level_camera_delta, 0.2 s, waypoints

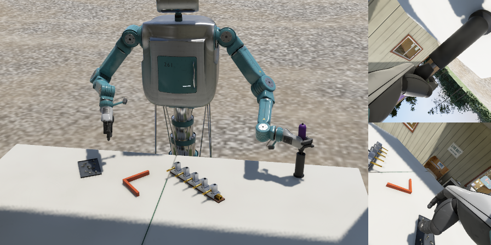R -369 937 1818, 1 98 -21, 1 -21 -98, 25, tips 15 19 124, 15 75 125, 6 44 74. L 550 913 1699, 95 4 30, -30 2 95, 0, tips 35 -63 103, 19 -36 69, 5 -36 68. Base. Camera 1841, -1 43 90, 100 2 0

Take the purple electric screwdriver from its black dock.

R500500500500500500499t500500500i500500500m500500500 L502469500498500502500t500498499i501491487m501491488 B500500500
